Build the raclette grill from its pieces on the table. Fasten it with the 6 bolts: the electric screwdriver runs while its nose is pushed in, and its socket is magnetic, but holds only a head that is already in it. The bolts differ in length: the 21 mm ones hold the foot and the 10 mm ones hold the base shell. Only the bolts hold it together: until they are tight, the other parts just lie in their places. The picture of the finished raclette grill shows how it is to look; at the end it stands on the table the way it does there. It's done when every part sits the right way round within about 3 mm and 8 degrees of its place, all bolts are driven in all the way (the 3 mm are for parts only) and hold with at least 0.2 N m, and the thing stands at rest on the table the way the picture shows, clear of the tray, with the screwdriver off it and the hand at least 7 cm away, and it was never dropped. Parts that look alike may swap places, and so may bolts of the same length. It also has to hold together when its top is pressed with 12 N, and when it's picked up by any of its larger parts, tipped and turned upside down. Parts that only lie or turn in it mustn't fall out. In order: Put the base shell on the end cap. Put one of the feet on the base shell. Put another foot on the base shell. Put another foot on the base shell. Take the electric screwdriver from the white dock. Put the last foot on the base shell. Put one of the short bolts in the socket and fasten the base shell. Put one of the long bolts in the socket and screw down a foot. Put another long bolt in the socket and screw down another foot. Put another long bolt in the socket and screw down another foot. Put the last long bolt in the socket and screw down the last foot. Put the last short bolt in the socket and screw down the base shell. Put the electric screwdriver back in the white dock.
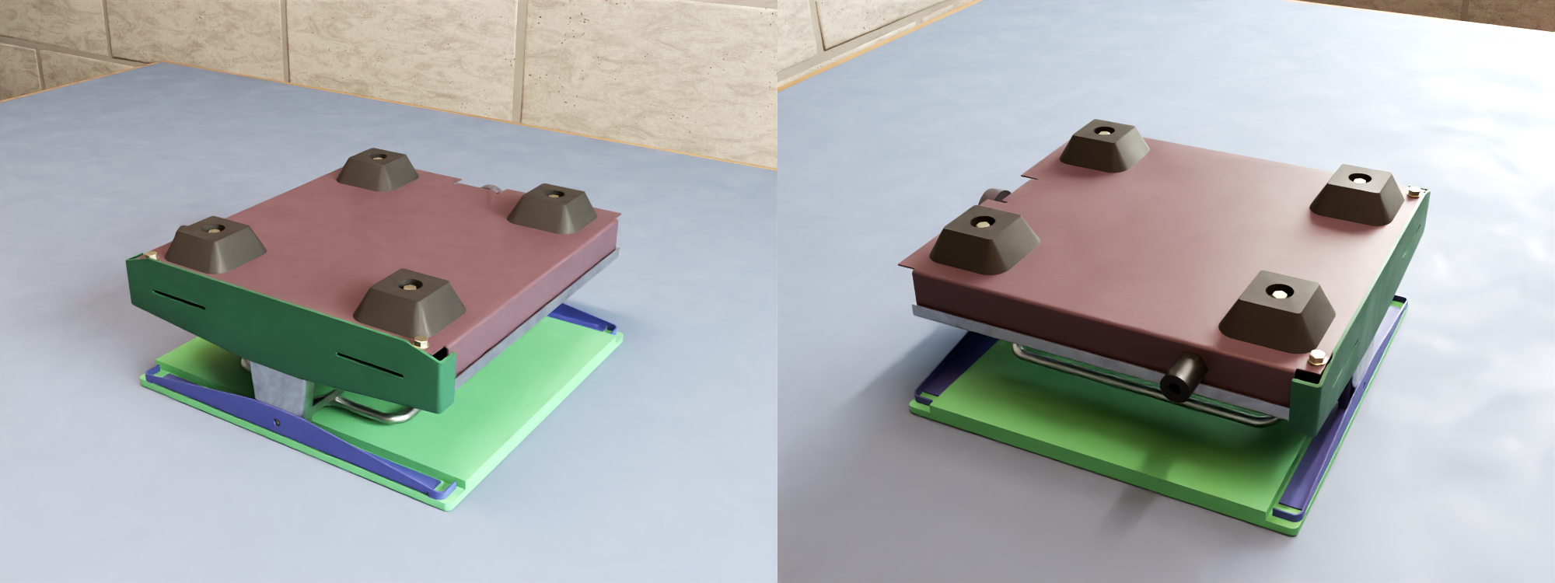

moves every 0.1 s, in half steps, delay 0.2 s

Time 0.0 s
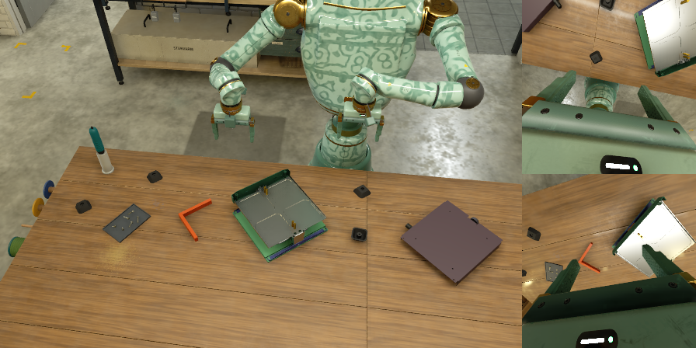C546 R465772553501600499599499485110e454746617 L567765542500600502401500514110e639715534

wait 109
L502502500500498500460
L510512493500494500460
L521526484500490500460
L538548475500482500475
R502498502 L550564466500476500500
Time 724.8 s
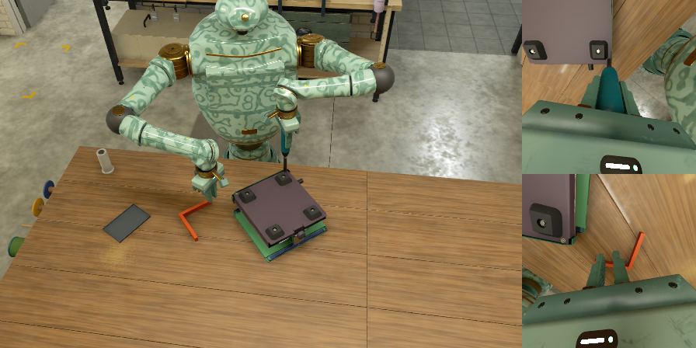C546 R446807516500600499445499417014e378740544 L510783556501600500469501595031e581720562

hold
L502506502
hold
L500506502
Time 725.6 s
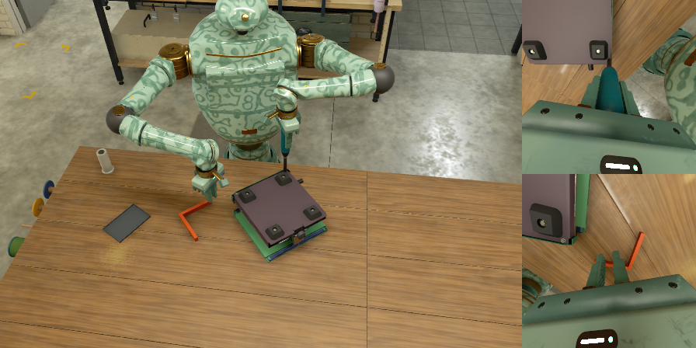C546 R446807516500600499445499417014e378740544 L510783556501600500469501595031e581720562

hold
hold
hold
hold
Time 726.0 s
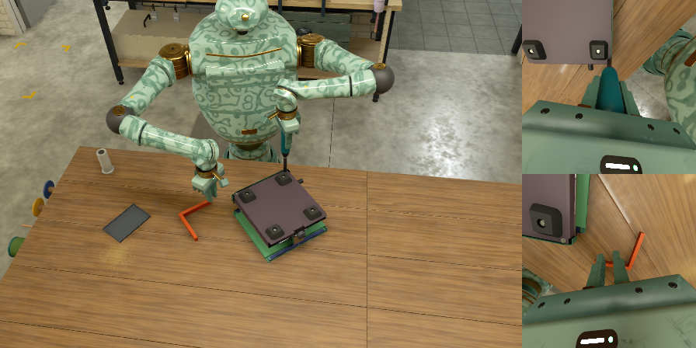C546 R446807516500600499445499417014e378740544 L510783556501600500469501595031e581720562

hold
hold
hold
hold
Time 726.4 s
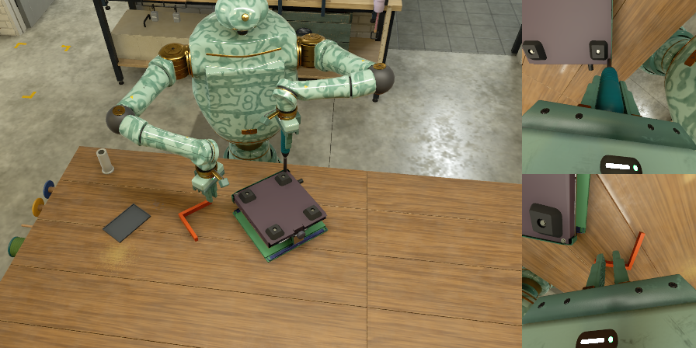C546 R446807516500600499445499417014e378740544 L510783556501600500469501595031e581721562

hold
hold
hold
hold
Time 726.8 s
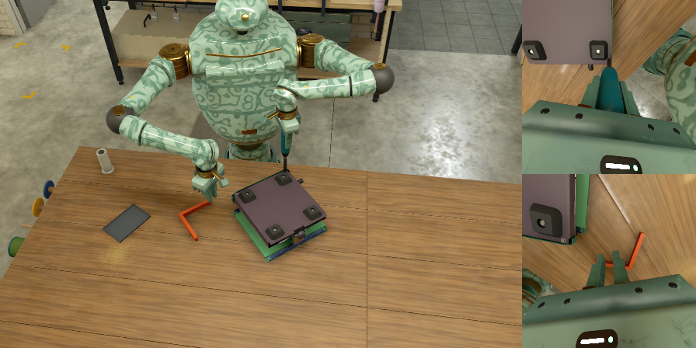C546 R446807516500600499445499417014e378740544 L510783556501600500469501595031e581721562

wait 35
L502504502
L502502504
L502498504
L502492502
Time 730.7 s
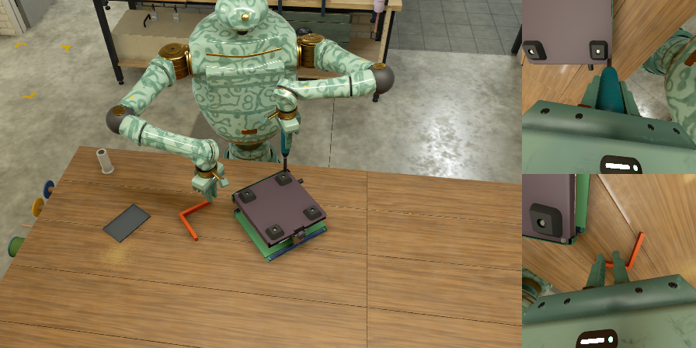C546 R446807516500600499445499417014e378740544 L510783556501600500469501595031e581720562

L502482502
L502470502
L502454502
L500444502
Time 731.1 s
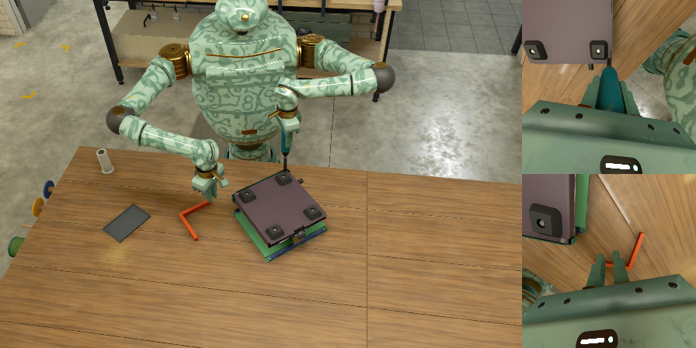C546 R446807516500600499445499417014e378740544 L510782556501600500469500595031e582719563

L500444502
L498456502
L498474502
L500488500
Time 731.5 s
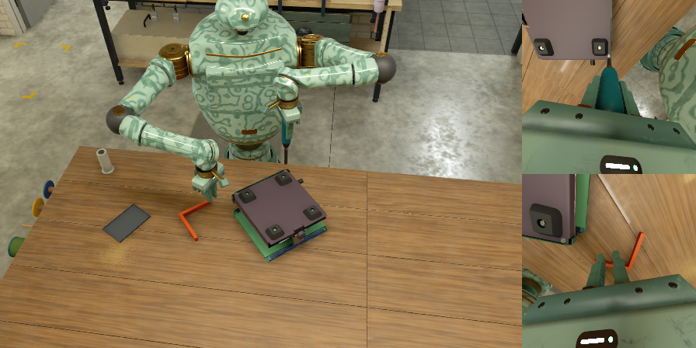C546 R446807516500600499445499417014e378740544 L510771557501600500469500595031e582711565

L500496500
hold
hold
hold
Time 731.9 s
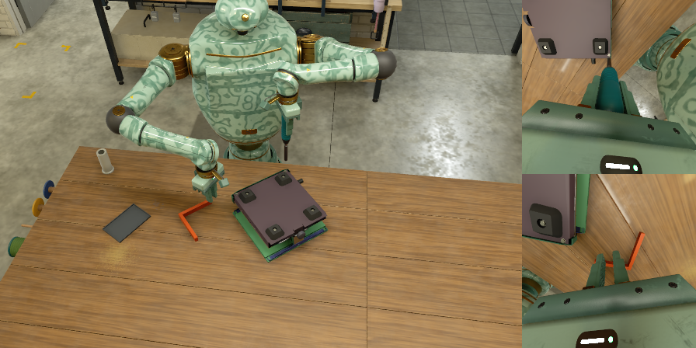C546 R446807516500600499445499417014e378740544 L510768557501600500469500595031e582709566

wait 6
B499496500
B497489500
B495482500
B494475500
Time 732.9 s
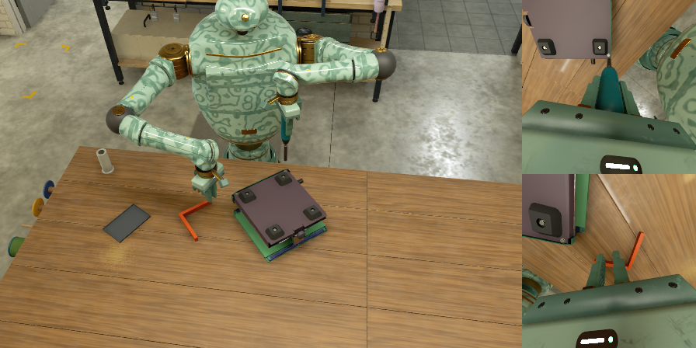C546 R446807517500600499445499417014e378740544 L510768557501600500469500595031e581709566

B492469501
B490463501
B489458500
B488453500
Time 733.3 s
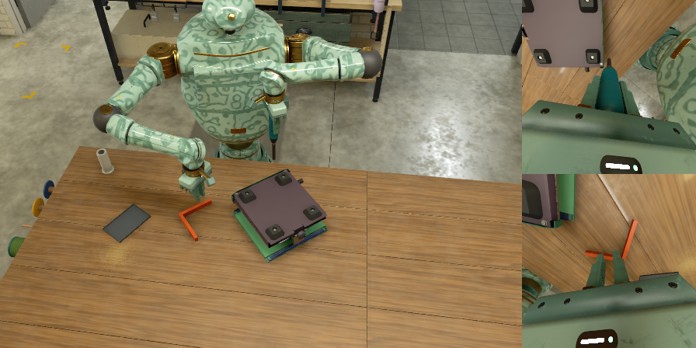C546 R434807518500600499445499417014e367740546 L498768559501600500469500595031e571709568

B487450501
B486448501
B486447501
R498498502 B486447500
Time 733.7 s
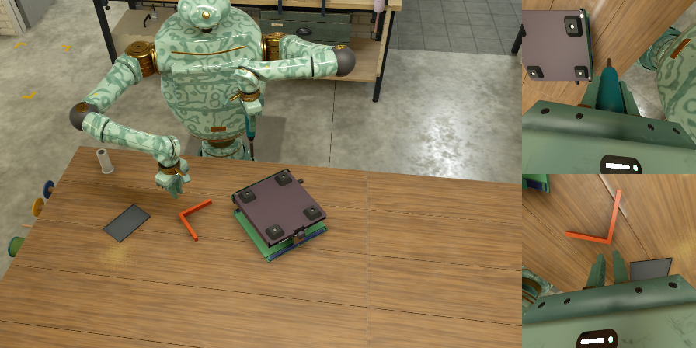C546 R413807522500600499445499417014e348740549 L477768562501600500469500595031e551709571

B486447500
B487448501
B488452501
B488456500
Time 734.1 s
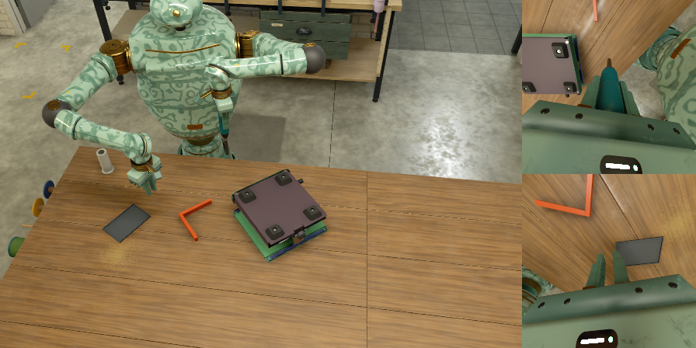C546 R390807526500600499445499417014e325740553 L454768567501600500469500595031e529709575

B489461500
B491466501
B493473500
B495479500
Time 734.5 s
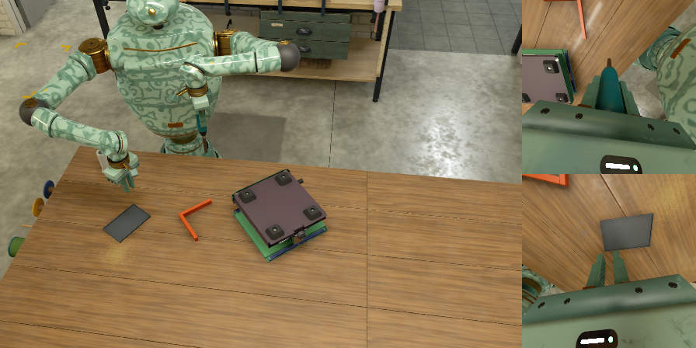C546 R372807529500600499445499416014e306740556 L436768570502600500469500595031e509709579

B497486500
B498493500
B499498495
B500500484
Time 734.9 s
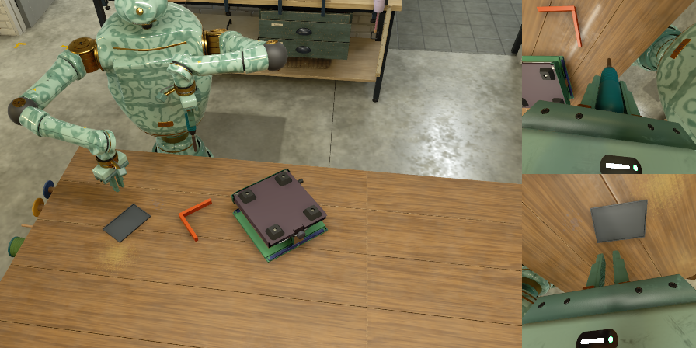C546 R364807530500600499445499416014e296740558 L428768571502600500469500595031e500709581

B500501470
B500501457
B500500445
B500500436
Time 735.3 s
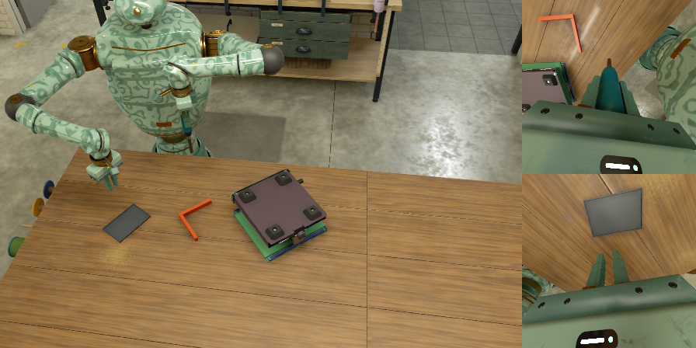C546 R357807532500600499440499420014e292740562 L423768569501600500475500597031e496709576

B500500429
B500500426
B500500424
B500500424
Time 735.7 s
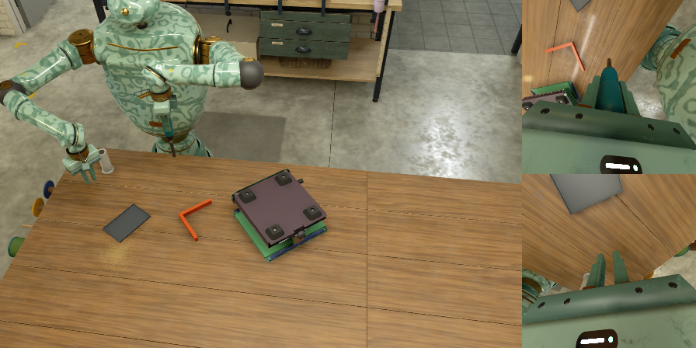C546 R335807541500600499426499433014e277740582 L407768564501600500494500600031e481709558

B500500428
B500500436
B500500446
B500500456
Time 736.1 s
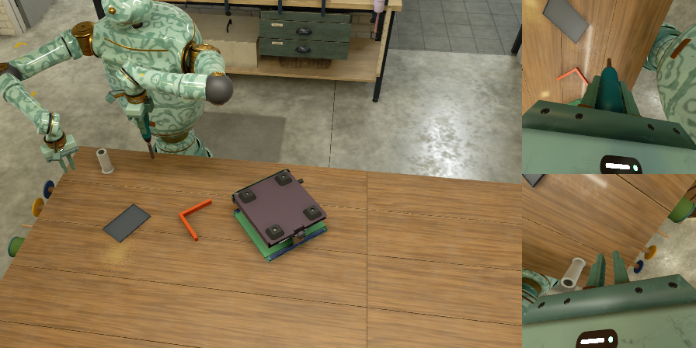C546 R312807555500600499413499451014e265740608 L388768563501600499515500599031e458709540

B500500468
B500500483
hold
hold
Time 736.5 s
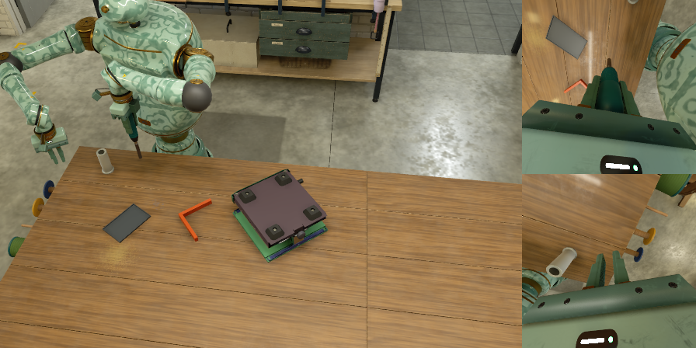C546 R302807565500600499408499461014e261740625 L377768564501600499527500596031e443709532

hold
hold
hold
hold
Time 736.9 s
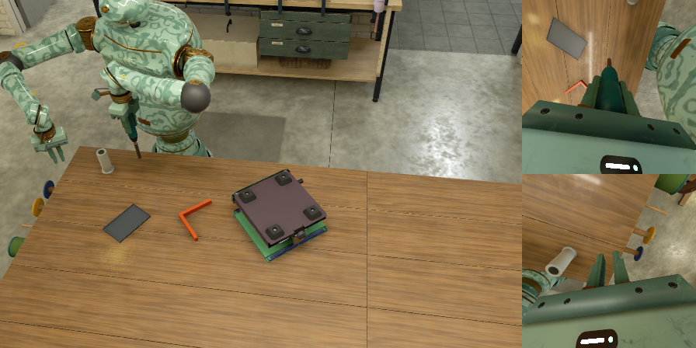C546 R302807565499600499408499461014e260740626 L377768564501600499527500596031e442709532

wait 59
R493494486 L488500507500506500500
R483488463 L473502514500514500500
R473480436 L446504526500528500500
R464470416 L421506540500540500500
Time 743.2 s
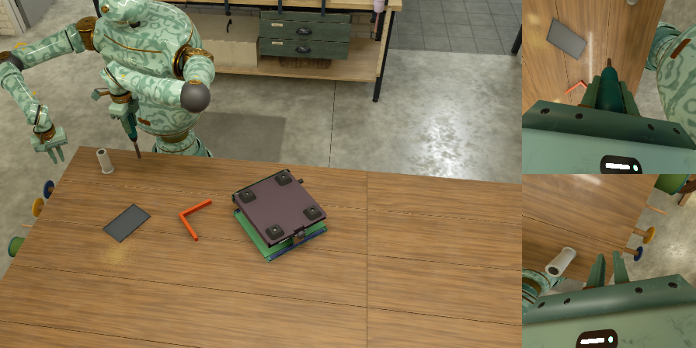C546 R301807564499600499408499461014e261740625 L377768564501600499529500596031e441709532

R464468422 L407508549500546502500
R471474440 L402508555500550502500
R483482465 L404506559500550502500
L404508561500550502500e388532532
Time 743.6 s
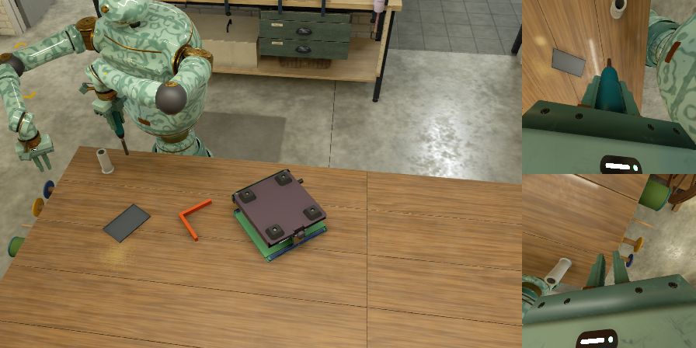C546 R294802549500600500408500461014e266736617 L361770571502600499553500585031e421711532

L408510557500548502500
L411512547500546502500
L438514531500532502500
L475520516
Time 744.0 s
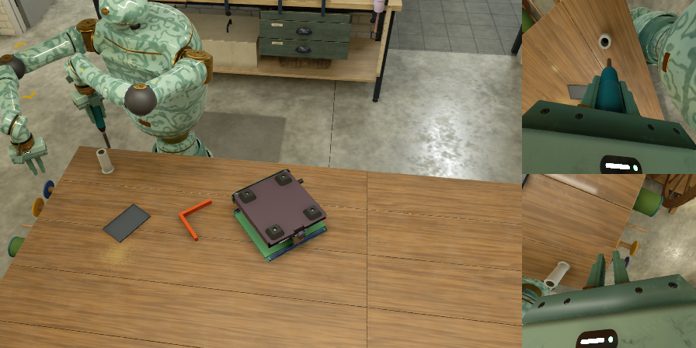C546 R292800545500600500408499461014e268736614 L341773583501600499579500561031e397717539

L496514502
L502504500500500502500
hold
hold
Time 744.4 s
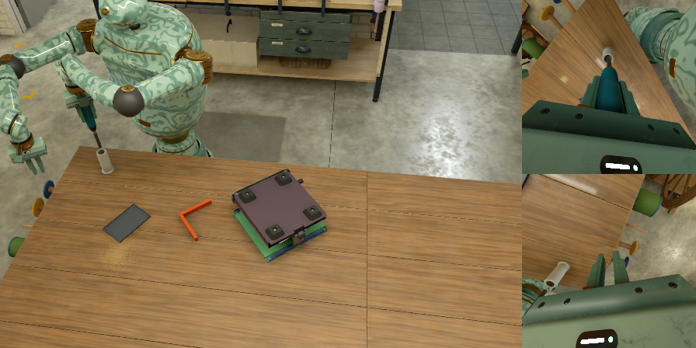C546 R292799544499600499408499461014e268736614 L333776587500600498587500549031e389721543

hold
hold
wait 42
L502502498
L502510496
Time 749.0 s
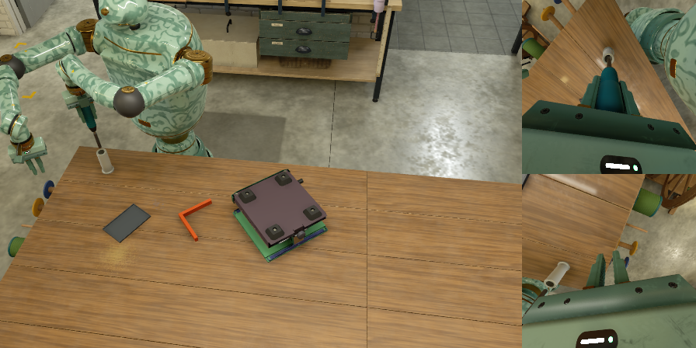C546 R292800544499600499408499461014e268736614 L333776587500600498587501549031e390721542

L502526494
L500542494
L500556496
L500564500
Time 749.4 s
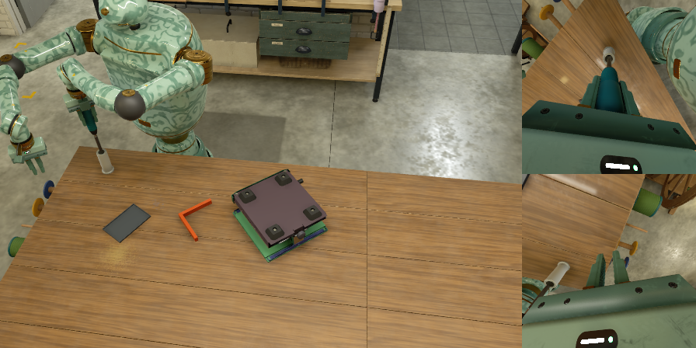C546 R292799544499600499408499461014e268736614 L333781586500600498587501549031e390724542

L500568502
L500568502
L500558502e502552500
L500544500
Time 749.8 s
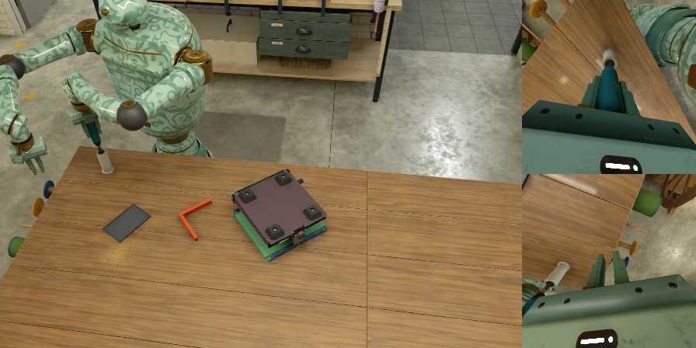C546 R292799544499600499408499461014e268736614 L332795586500600498587501549031e389734541

L502530500
L502520500
L500512500
L500508498
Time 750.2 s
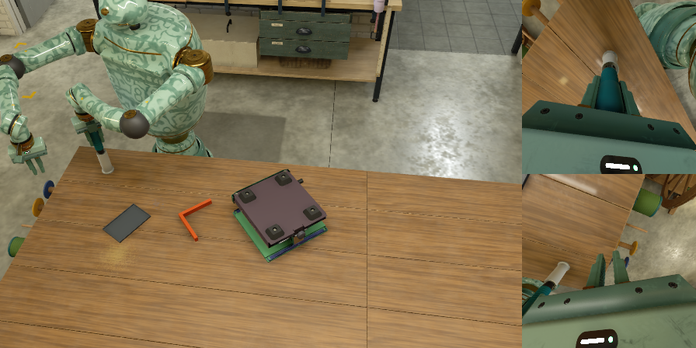C546 R292799544499600499408499461014e268736614 L333804586500600498587501549031e389742541

hold
L500504496498500502527
hold
hold
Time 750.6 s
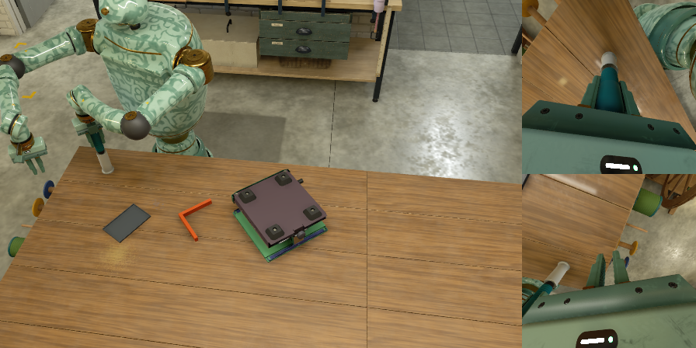C546 R292799545499600499408499461014e268736614 L333806586500600499587500549032e390744542

hold
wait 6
L502498502
L502484502
L502464502
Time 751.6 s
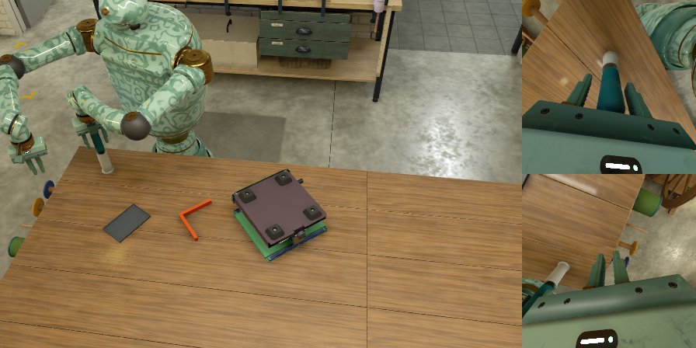C546 R292799544499600499408499461014e268736614 L332806585499600498587501549058e390744541

L502434502
L500412502
L500402502
L502404502
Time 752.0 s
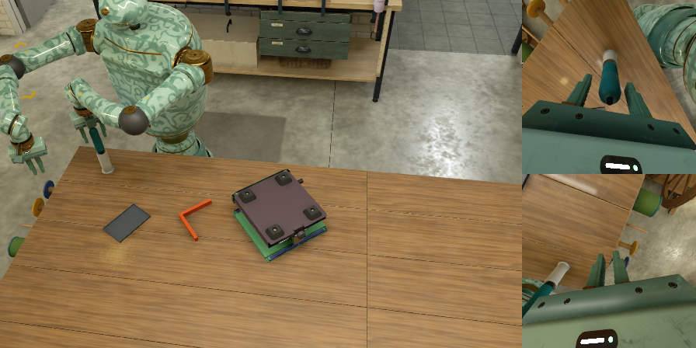C546 R292799544499600499408499461014e268736614 L333796585499600498587502549058e390738541

L504426500e504450504
L502454500
L500478500
hold
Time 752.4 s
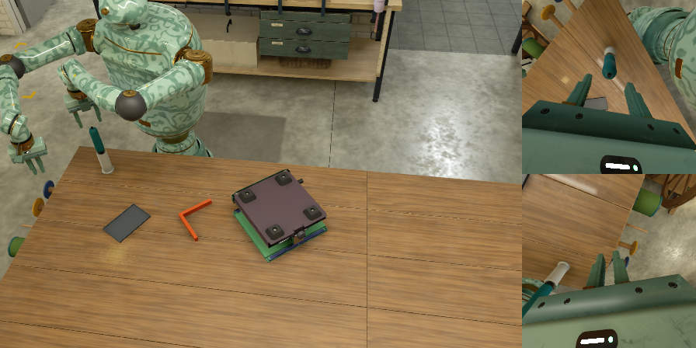C546 R292799545499600499408499461014e268736614 L333779585499600498587502549058e391724541

hold
hold
hold
hold
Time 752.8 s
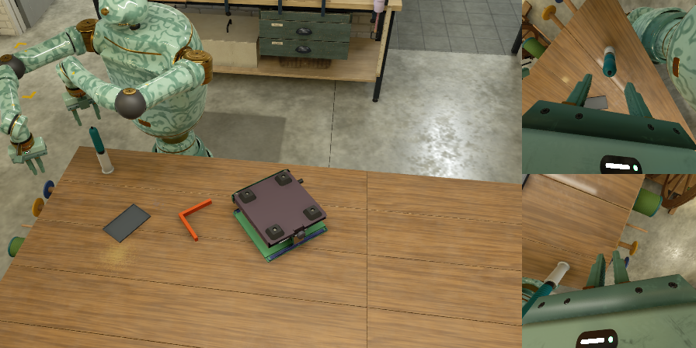C546 R292799544499600499408499461014e268736614 L333777585499600498587501549058e391722542

hold
hold
hold
hold
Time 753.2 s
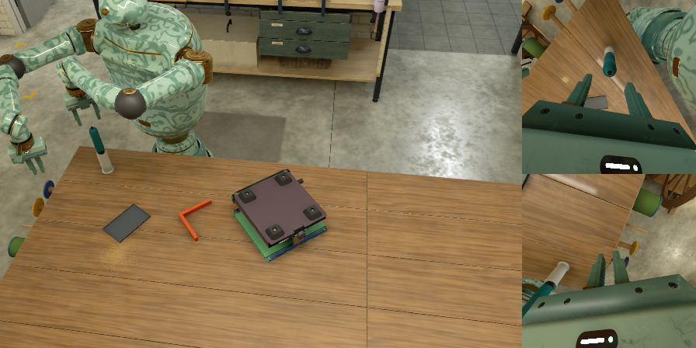C546 R292799544499600499408499461014e268736614 L333777585499600498587501549058e391722542

done
